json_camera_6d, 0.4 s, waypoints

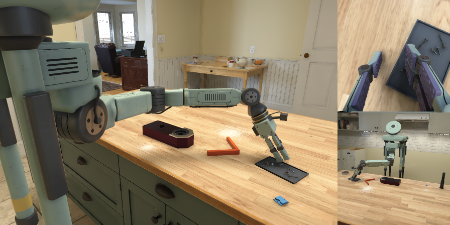R 426 153 867, 51 86 -1, -49 28 -83, 40. Base. Camera 1222, -1 -95 -32
{"arm": {"position": [0.426, 0.153, 0.867], "rotation": [0.710, -0.421, -0.564, -0.489, 0.282, -0.826], "gripper": 0.040}, "base": [0.000, 0.000, 0.000]}

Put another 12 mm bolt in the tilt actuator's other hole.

{"arm": {"position": [0.424, 0.154, 0.869], "rotation": [0.710, -0.421, -0.564, -0.488, 0.282, -0.826], "gripper": 0.040}, "base": [0.000, 0.000, 0.000]}
